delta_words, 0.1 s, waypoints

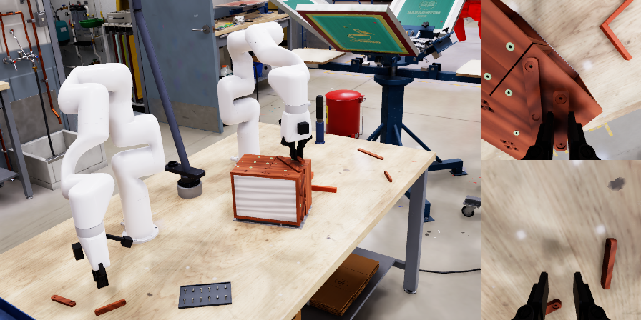R -457 839 1195, 0 100 0, 48 0 -88, 30. L 152 670 1627, -1 100 0, 91 1 41, 16. Camera 907, -3 39 92, 100 7 0

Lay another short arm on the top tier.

R right 2 down 8 near 63 tipaway 0 close 6 L right 1 down 11 near 1 close 2
